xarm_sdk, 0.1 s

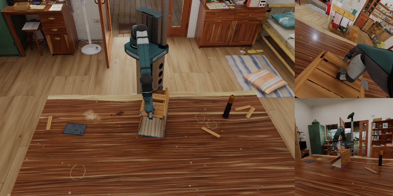R 554 562 204, -12 21 -97, 88 47 -1, 13, tips 17 25 108, 18 62 108, 7 45 63. Base. Camera 1318 1153 1282, -56 -46 -69, -65 76 1
arm.set_servo_cartesian([553.5, 561.8, 204.3, -179.7, -14.3, 118.2])
arm.set_gripper_position(117)
arm.move_thumb(16.7, 25.4, 107.6)
arm.move_index(17.8, 62.2, 108.0)
arm.move_middle(6.6, 45.0, 62.8)
base.move(0.0, 0.0, 0.0)

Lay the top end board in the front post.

arm.set_servo_cartesian([554.1, 559.9, 204.0, -179.7, -14.2, 118.2])
arm.set_gripper_position(0)
arm.move_thumb(15.4, 28.4, 105.1)
arm.move_index(19.2, 55.3, 104.3)
arm.move_middle(6.6, 45.1, 62.8)
